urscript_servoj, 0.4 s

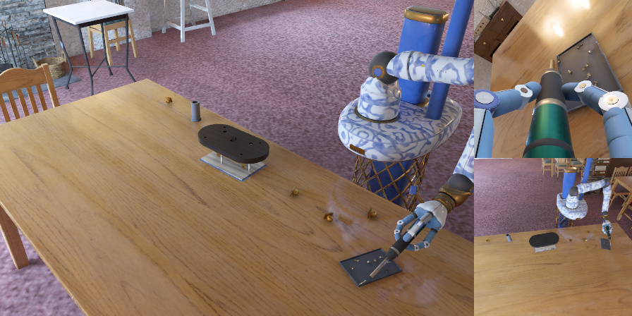R joints -92 72 -24 106 -84 46 -23, 427 340 81, 92 -13 -36, -39 -24 -89, 22, tips 0 -23 146, 16 9 146, -14 8 146. Torso joints 595. Base. Camera 1389 662 933, -58 -61 -54, -72 69 0
servoj([-1.5976, 1.2541, -0.4207, 1.8523, -1.4675, 0.8056, -0.3964])
rq_move(215)
set_thumb([0.000, -0.023, 0.146])
set_index([0.016, 0.009, 0.146])
set_middle([-0.014, 0.008, 0.146])
set_torso([0.595])
set_base([0.000, 0.000, 0.0000])

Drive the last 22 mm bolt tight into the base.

servoj([-1.6271, 1.3828, -0.4042, 1.7598, -1.4102, 0.9142, -0.3504])
rq_move(220)
set_thumb([0.001, 0.008, 0.127])
set_index([-0.019, -0.015, 0.112])
set_middle([0.017, -0.012, 0.121])
